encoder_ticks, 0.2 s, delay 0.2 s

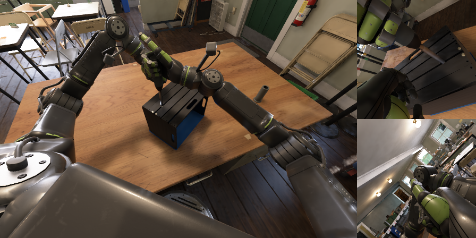R joints 63 2 -66 86 135 -26 16, 365 258 399, -70 70 9, 71 69 17, 0, tips 64 95 80, 22 35 62, 6 32 57, -11 29 54, -28 42 70. L joints 56 50 -31 91 94 -94 -64, 496 274 241, 22 2 -98, 3 100 3, 2, tips 18 -35 106, 19 -60 108, 6 -43 74, -9 -41 66, -22 -39 59. Torso joints 409. Base. Camera 92 28 608, 56 20 -81, 35 -94 0
2763,2075,1297,3026,3580,1757,2234,0,64,95,80,22,35,62,6,32,57,-11,29,54,-28,42,70,2681,2620,1697,3085,3121,980,1317,2,18,-35,106,19,-60,108,6,-43,74,-9,-41,66,-22,-39,59,409,0,0,2048

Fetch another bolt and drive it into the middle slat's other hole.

2760,2074,1298,3024,3580,1756,2232,0,64,95,80,22,36,62,5,35,56,-12,32,51,-28,42,69,2682,2620,1697,3085,3121,980,1316,2,18,-35,106,19,-60,108,6,-43,74,-9,-41,65,-22,-39,59,409,0,0,2048
